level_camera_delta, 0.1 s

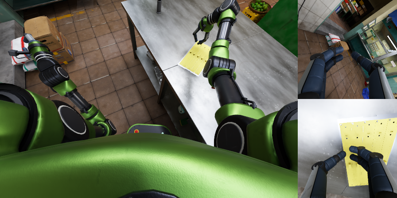R 360 560 673, 0 100 0, 79 0 -61, 7, tips 0 -12 143, 12 13 145, -12 13 145. L -571 367 411, -83 17 52, 24 -75 62, 19, tips 0 19 145, 12 -18 147, -12 -18 147. Base. Camera 1378, 0 93 36, 100 0 0

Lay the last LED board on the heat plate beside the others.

R480504473500499500493t500519490i500483492m500483492 L500500500500500500501t500499500i500501500m500499500 B500500500
